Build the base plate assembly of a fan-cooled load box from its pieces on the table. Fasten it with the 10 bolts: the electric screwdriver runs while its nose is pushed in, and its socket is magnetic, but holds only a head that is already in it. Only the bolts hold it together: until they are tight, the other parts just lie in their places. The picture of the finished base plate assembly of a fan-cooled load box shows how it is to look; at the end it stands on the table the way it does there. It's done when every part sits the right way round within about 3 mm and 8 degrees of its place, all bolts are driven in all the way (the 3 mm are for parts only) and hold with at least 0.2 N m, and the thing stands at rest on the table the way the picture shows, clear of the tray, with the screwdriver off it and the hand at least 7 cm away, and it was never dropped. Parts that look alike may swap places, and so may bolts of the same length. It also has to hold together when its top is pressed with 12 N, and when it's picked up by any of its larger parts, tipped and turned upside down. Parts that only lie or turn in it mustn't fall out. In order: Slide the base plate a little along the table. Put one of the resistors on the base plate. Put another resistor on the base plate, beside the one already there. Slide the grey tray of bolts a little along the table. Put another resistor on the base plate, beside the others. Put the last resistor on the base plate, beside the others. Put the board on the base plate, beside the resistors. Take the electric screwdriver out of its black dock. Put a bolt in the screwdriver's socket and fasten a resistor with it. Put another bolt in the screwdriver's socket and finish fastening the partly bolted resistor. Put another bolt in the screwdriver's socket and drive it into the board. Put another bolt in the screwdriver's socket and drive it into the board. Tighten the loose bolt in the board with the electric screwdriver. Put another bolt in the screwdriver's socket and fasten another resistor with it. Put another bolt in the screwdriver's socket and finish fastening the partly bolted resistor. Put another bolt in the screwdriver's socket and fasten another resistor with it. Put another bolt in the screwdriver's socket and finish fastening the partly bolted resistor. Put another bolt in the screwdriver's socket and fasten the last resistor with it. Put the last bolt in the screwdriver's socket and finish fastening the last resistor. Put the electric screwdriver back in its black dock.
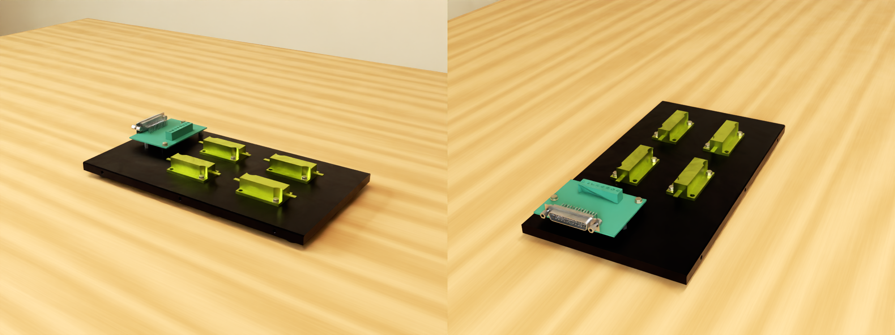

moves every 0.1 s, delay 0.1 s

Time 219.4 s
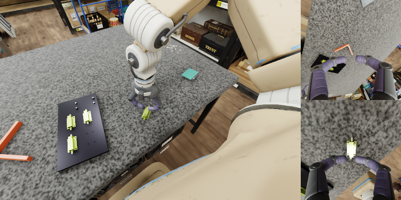C552 R496603320499600500595501469018t500482630i500517630e539503335 L374540246479594527411470535020t500518630i500482631e394486175 E463552

R502505501
R503509502501501500500
R503513503
R503514503
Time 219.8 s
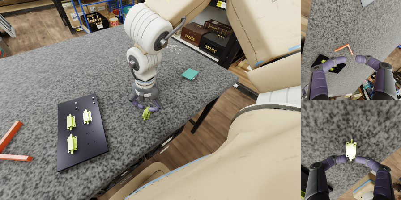C552 R496605321499600501595501468018t500482630i500517630e539505336 L374540246479594527411470535020t500518630i500482631e394486175 E463552

R502513502
R502510501
R501506500
R501503499
